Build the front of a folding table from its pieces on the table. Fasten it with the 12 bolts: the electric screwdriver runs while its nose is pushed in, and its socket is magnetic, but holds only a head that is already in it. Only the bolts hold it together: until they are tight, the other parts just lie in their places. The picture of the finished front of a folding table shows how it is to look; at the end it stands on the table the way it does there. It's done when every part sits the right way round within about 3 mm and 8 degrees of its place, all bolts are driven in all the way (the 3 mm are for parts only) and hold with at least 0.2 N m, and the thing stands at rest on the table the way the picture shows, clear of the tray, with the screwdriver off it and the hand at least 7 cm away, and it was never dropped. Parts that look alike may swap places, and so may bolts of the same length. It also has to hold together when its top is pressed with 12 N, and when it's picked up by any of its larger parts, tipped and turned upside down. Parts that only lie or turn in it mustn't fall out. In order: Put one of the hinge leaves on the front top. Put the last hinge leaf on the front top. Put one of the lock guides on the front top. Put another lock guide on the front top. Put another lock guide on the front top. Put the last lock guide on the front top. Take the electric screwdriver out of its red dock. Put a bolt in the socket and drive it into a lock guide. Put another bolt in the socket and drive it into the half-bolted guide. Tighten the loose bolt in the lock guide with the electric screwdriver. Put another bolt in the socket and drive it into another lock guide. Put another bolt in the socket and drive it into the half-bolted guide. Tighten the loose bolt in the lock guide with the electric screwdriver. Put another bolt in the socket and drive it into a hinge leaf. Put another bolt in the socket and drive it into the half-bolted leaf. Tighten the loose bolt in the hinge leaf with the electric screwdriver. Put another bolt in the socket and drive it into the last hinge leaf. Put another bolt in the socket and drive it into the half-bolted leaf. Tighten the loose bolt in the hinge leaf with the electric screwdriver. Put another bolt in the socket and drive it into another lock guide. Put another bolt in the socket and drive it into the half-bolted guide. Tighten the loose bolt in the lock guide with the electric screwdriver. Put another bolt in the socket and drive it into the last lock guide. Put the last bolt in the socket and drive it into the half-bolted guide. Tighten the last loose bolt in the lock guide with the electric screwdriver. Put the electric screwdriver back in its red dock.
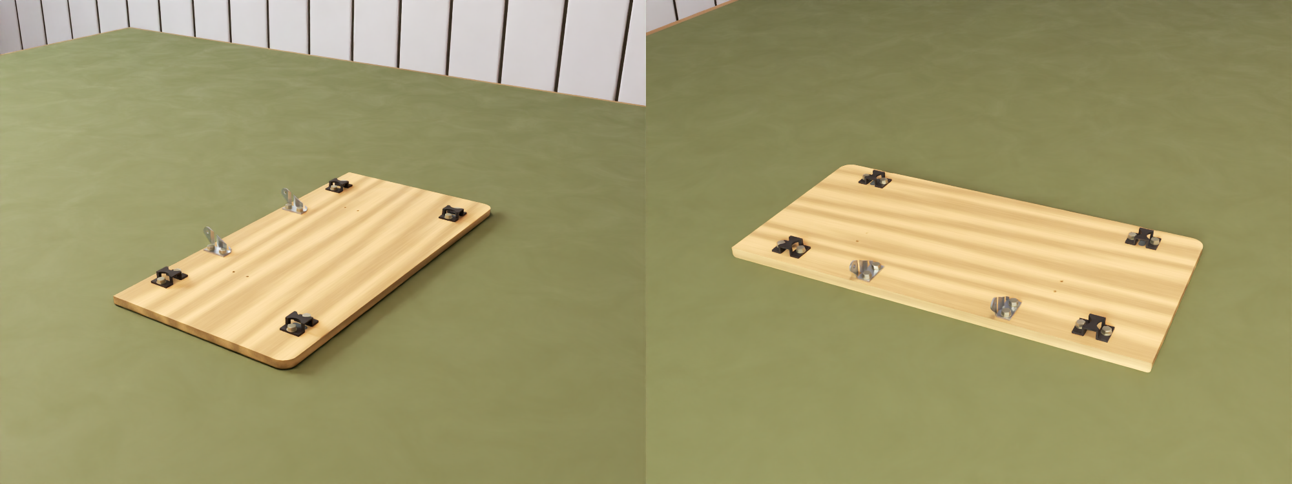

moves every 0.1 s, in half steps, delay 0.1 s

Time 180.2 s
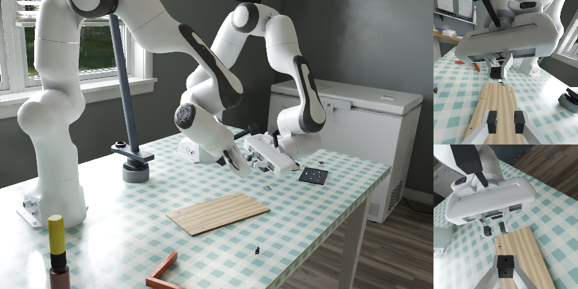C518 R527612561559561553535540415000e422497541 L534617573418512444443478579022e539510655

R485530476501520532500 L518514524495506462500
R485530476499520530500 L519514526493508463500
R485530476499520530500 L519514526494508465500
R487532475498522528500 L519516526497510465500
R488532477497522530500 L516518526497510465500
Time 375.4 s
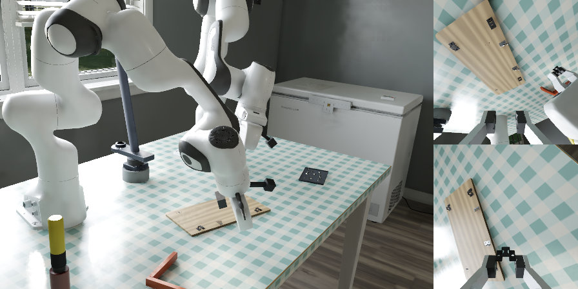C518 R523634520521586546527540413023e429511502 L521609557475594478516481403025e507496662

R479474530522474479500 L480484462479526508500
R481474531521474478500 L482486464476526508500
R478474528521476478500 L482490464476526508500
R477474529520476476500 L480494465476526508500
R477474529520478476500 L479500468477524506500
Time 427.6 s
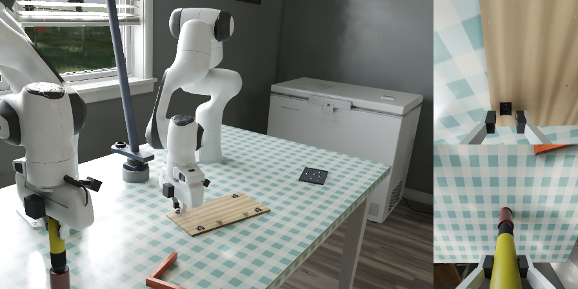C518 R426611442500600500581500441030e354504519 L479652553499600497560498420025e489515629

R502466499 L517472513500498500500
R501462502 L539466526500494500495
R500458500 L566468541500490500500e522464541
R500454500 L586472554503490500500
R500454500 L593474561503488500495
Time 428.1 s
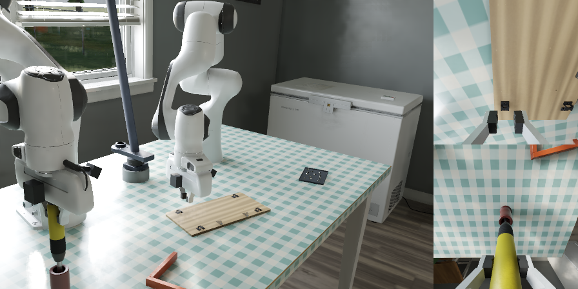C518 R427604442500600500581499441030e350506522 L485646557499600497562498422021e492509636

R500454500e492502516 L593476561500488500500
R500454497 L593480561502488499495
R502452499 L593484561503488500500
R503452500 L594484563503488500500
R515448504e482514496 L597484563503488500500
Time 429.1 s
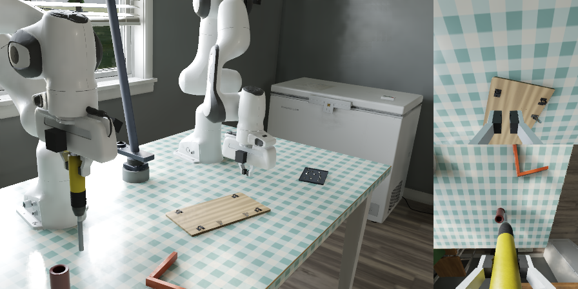C518 R440579446500600500581500441030e348507522 L536635592499600498577499437010e507497659

R606488527 L590484563503488500496
R603494527e575472478 L589486566503488500500
R601496528 L589486569502488499500
R591496523 L587486570502488499500
R574494518 L588486567502488499500
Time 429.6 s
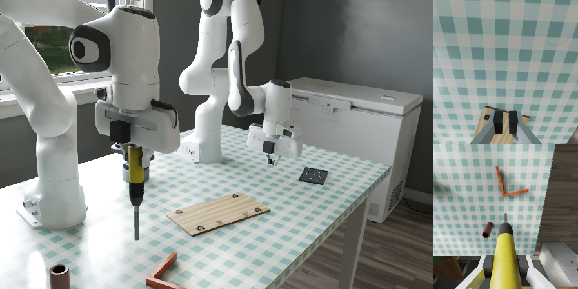C518 R465576453500600500581500441030e367500515 L557632608499600499583500444008e511494669

R554496513e550486501 L589486566502488499500
R536496509 L591484565502488499500
R520496503 L591484568502488499500
R510498500 L589484569502488499500
L587484570502488499500
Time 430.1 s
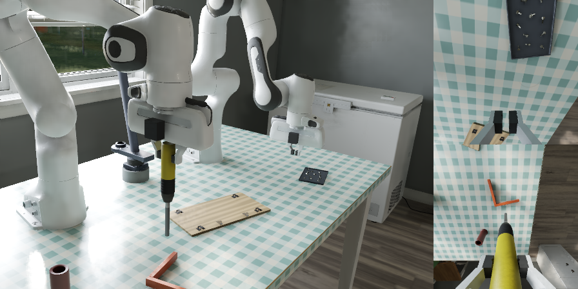C518 R480575457500600500581500441030e378497515 L583627628499600499589500454008e515494674

L582484566502488499500
L573488561502490499500
L562490552502492499500
R500498500 L546492536502494499500
L532494524
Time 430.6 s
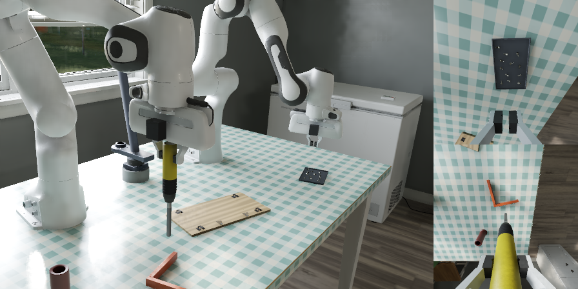C518 R481575457501600500581500441030e379497515 L603623645499600500593500462008e520496674

L518496514499498498500
L510498507499498498500
hold
hold
hold
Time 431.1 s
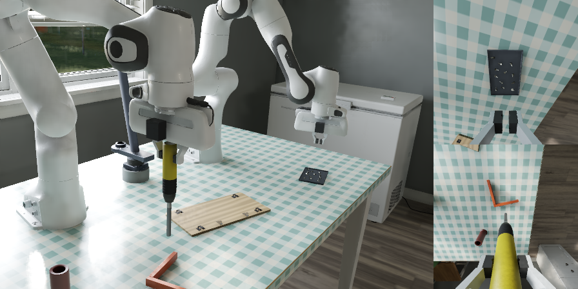C518 R481575457500600500581500441030e379497515 L607622649500600499594500465008e522496674

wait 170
R501498502
R506500505500502500500
R514500509500504500500
R523502515500506500500e511500492
R531502522500506500500e512502486
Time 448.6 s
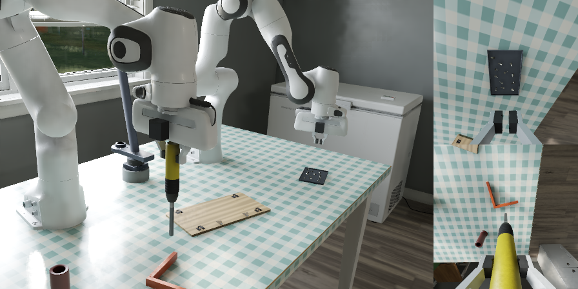C518 R483576458500600500579500439030e380497515 L607623649500600499594500465008e522496674

R537504528500508500500e516502484
R543506533500510500500e522502486
R548506539500514500500e527502486
R554508548500514500500e529502486
R559508554500516500500e534502485
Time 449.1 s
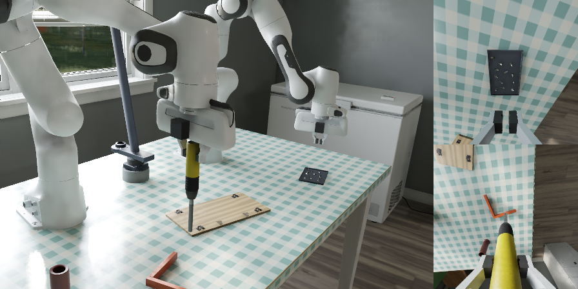C518 R494577467500600500573500431030e385497512 L607622649500600500594500465008e522496674

R564510562499518498500e539502489
R566510568499518498500e541502492
R565510577500518500500e544502496
R564510582502520499500e546502499
R564510589500522500500e548502505
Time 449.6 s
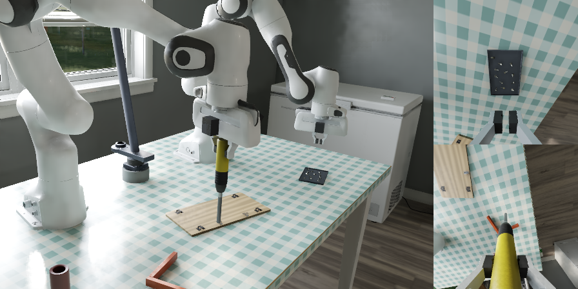C518 R510580485500600500560500420030e396498510 L607622649500600500593500465008e522496674

R562510593499522498500e550502511
R557508597499522498500e548502515
R551508599502522499500
R547506599502520499500e544502520
R544504599499520498500
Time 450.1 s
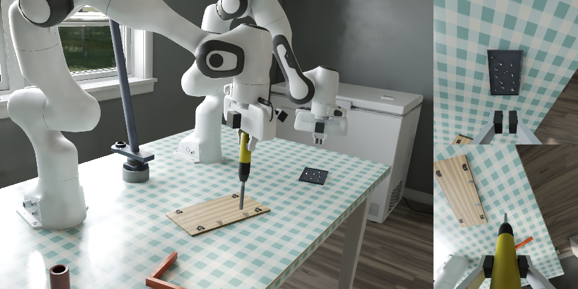C518 R525583510500600501541501409030e409498514 L607622649500600500594500465008e522496674

R538504598499520498500
R534502602500518500500
R528502598502518499500e534506523
R524500599502518499500
R520498596500518500500e528504529
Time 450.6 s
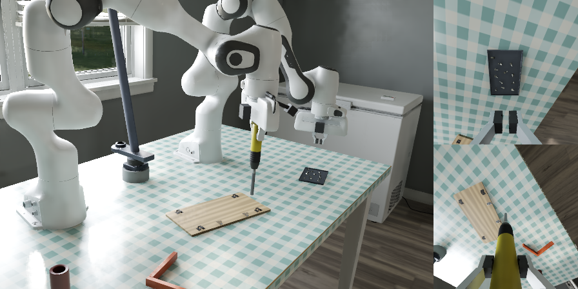C518 R534585536500600500523500403030e419499519 L607622649500600500593500465008e522496674

R516496594500518500500
R512494592499516498500e522502531
R509496585499516498500e518502532
R506494580502514499500
R503494569502512499500e513502525
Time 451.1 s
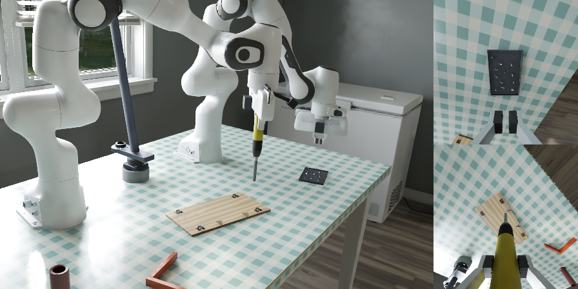C518 R537584561500600500507500400030e426500527 L607622649500600499594500465008e522496674

R501494563500510500500
R499494557500508500500e509502523
R500494544500508500500
R500494537502506499500
R499496526500504500500e502500513
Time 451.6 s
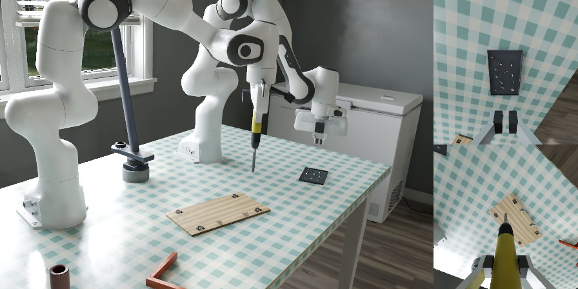C518 R537583574500600500499500400030e429501532 L607622649500600499594500465008e522496674

R499496516500502500500
hold
R500498500
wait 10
R500498500500502500500
hold
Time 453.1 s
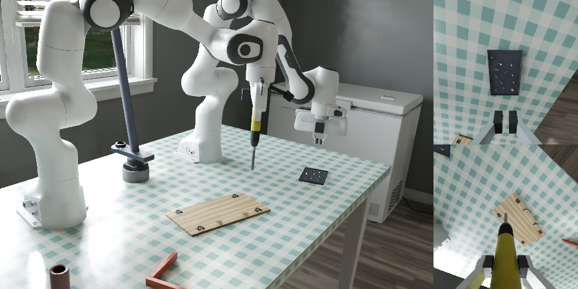C518 R537582578500600500497500400030e429501534 L607623649500600499594500465008e522496674

hold
hold
L498504501500498500500
L497510502500496500500
L494520502500492500500
L491530501500486500500e510508473
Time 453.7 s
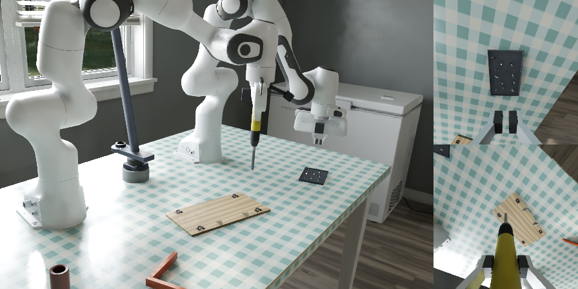C518 R537582578500600500496500400030e429501534 L607623649500600499594500466008e522496673

L490542503500480500500
L487554502500476500500
L485564503500470500500
L482568503500468500500
L485562503500470500500
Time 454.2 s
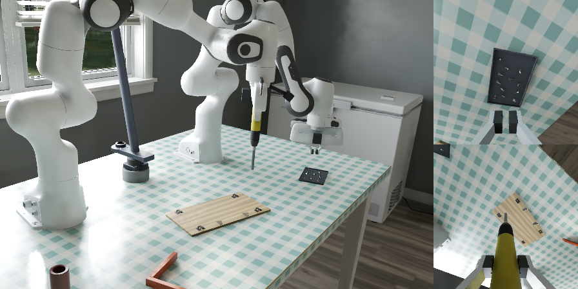C518 R537582578500600500496500400030e429501534 L604635649500600499599500485008e527500664

L487554502500476500500
L490540503500480500500
L491530501500486500500
L494518499500492500500
L496512501500496500500
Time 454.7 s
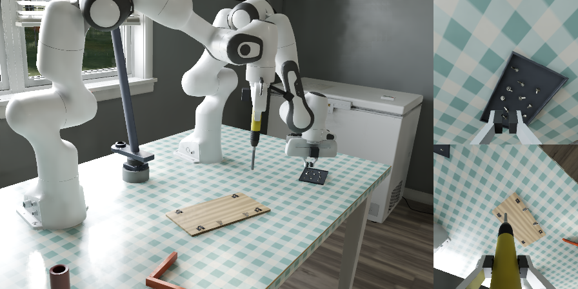C518 R537582578500600500496500400030e429501534 L601648650500600499600500507008e534506656

L498506501500498500500
hold
hold
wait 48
L503500500
L511500502
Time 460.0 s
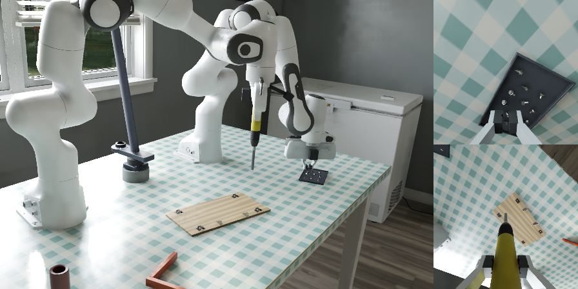C518 R537582578500600500496500400030e429501534 L600650650500600499600500509008e535507655

L520502503
L530506503
L542508504
L550506504
L544504503
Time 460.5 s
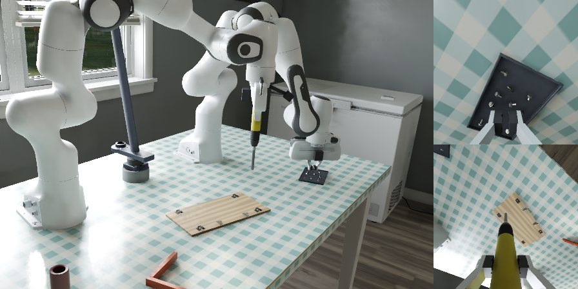C518 R537582578500600500496500400030e429501534 L605651651500600499600500509008e539510654

L531504502
L517502500
L508500501
L504500502
L501502502
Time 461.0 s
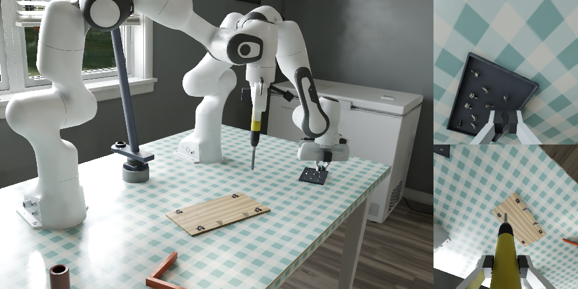C518 R537582578500600500496500400030e429501534 L614652651500600499600500509008e542513653

hold
hold
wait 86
L498506501
L500516503503500500500e515506511
L500522503e525506524
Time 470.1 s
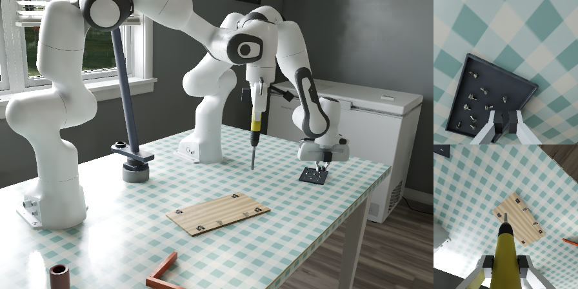C518 R537582578500600500496500400030e429501534 L614652651500600499600500509008e543513653

L500516500499502498500
L500508497497502500500e514502519
hold
hold
hold
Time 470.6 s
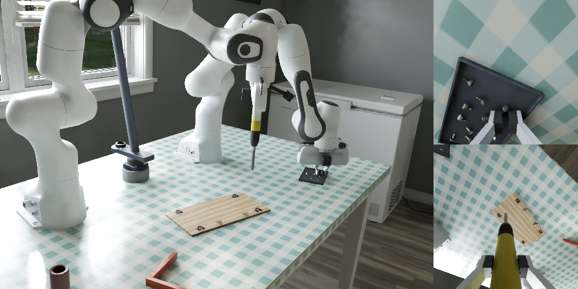C518 R537582578500600500496500400030e429501534 L614656652500600500600500508008e547514657

L500500500
hold
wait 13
L500502500500500500497
hold
hold
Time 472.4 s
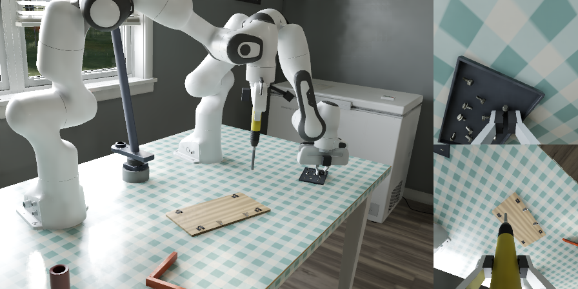C518 R537582578500600500496500400030e429501534 L614656651500600500600500508003e547514657

L500500500500500500497
hold
hold
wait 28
L500496500
L500490500500498500500
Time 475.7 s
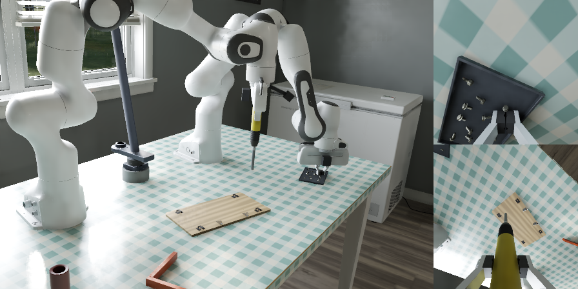C518 R537582578500600500496500400030e429501534 L614656651500600500600500508002e547514657

L499482498497496500500
L493478493494488502500
L485478486491480504500
L476482478489474505500
L470486475487470507500
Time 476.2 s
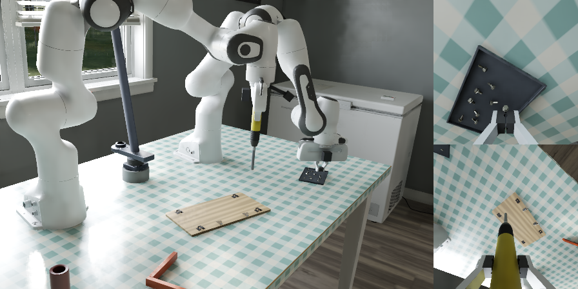C518 R537582578500600500496500400030e429501534 L612651649499600495598502519002e544511659

L467486472486468508500
L467486472485466511500
L466488470485468511500
L467488472485468511500
L467488472487468512500
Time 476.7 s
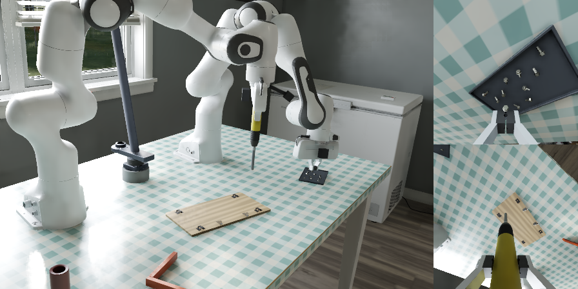C518 R537582578500600500496500400030e429501534 L603648642495598481588513546002e540507662

L466490470488468514500
L466492470488468514500
L467492472488468514500
L467490472487470517500
L467490472487470517500
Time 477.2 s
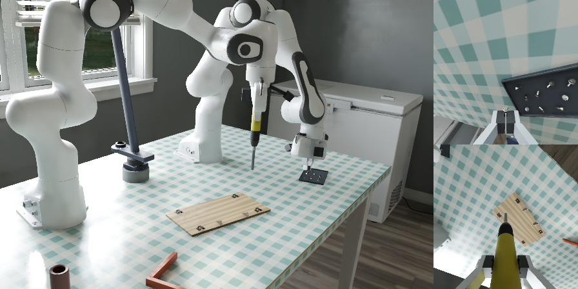C518 R537582578500600500496500400030e429501534 L594645634491594468567529568002e536504664

L467490472487470517500
L466490470488470518500
L466492470490470520500
L466490470490472520500
L466492470490472520500
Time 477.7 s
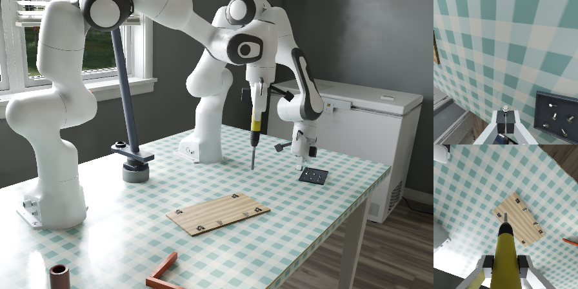C518 R537582578500600500496500400030e429501534 L586643626488588455539546579002e532502665

L468492469489472523500
L466492470489474523500
L470492472489474523500
L467492472490474524500
L466492470490474524500
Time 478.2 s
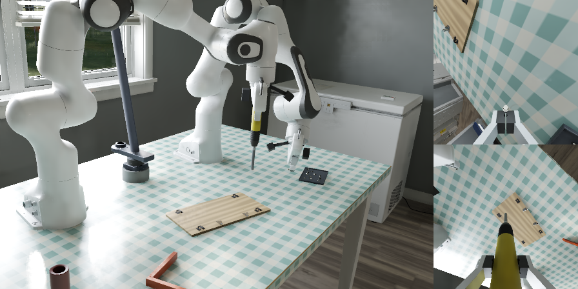C518 R537582578500600500496500400030e429501534 L577641618484580443508559580002e530501666

L465490471490474524500
L466492473491476526500
L466492473491476526500
L463492470490476527500
L463492470491478529500
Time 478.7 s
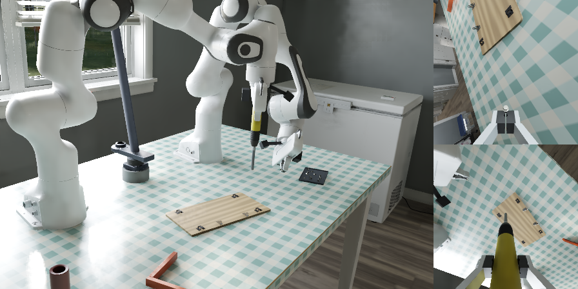C518 R537582578500600500496500400030e429501534 L568639610481571432475563573002e528500666

L467492472491478529500
L469492473491480529500
L467492472492480530500
L466492470492480530500
L466492470492480530500
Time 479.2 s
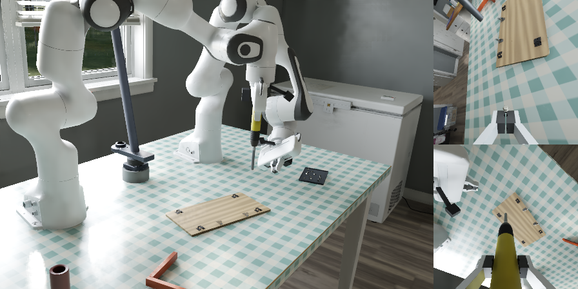C518 R537582578500600500496500400030e429501534 L560637603478561424447558562002e527500665

L466492470492482530500
L465492468493484532500
L466494470493484532500
L466496470492484533500
L467496472492486533500
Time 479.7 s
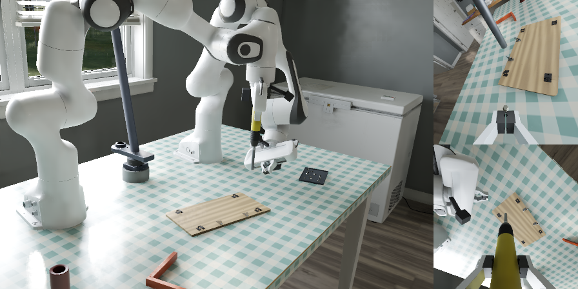C518 R537582578500600500496500400030e429501534 L551635595476549416423543547002e527500663

L469494471492486533500
L471492469493488535500
L469492471493488535500
L473494473493490532500
L476496473495492528500
